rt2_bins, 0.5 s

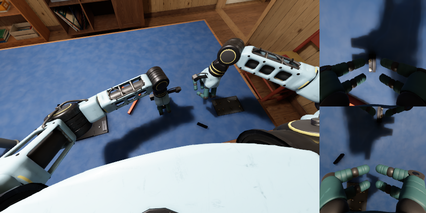R 381 -266 865, -2 20 -98, 100 10 0, 10, tips 19 -13 109, 19 13 109, -19 13 109, -19 -13 109. L 390 -96 789, 0 -12 -99, -100 -1 0, 26, tips 19 21 109, 19 -21 109, -19 -21 109, -19 21 109. Base. Camera 114 -16 1359, 43 -10 -90, -22 -97 0

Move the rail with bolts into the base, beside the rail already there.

0 128 128 128 128 128 128 233 128 128 128 128 128 128 128 128 128 128 128 128 128 121 111 128 128 128 197 128 128 128 128 128 128 128 128 128 128 128 128 128 128 128
